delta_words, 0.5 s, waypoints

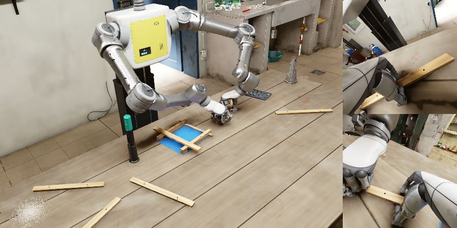R 209 864 1397, 18 95 26, 87 -3 -48, 24, tips 15 23 122, 17 79 123, 7 47 80, -11 43 71. L 261 873 1510, -3 100 1, 94 3 -34, 9, tips 17 -33 121, 18 -68 123, 7 -49 68, -11 -47 60. Base. Camera 876, -4 50 87, 100 7 0

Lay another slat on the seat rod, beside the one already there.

R left 1 up 92 open 1t500500500i500500500m500500500r500500500 L up 24 near 1 close 9t501487496i502512495m500501501r500500500 B500500500
